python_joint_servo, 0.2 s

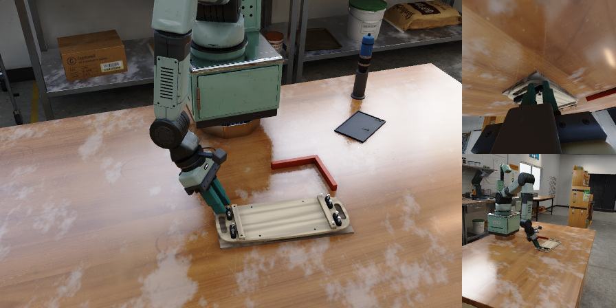R joints 26 57 -6 119 91 36 9, 393 -139 794, 30 42 -86, -79 62 3, 17. Camera 1178 -361 1541, -77 24 -59, 30 95 0
arm.servo_j([0.462, 1.001, -0.105, 2.083, 1.581, 0.623, 0.165])
arm.gripper.move(0.017)

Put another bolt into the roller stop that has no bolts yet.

arm.servo_j([0.460, 0.990, -0.107, 2.088, 1.573, 0.624, 0.175])
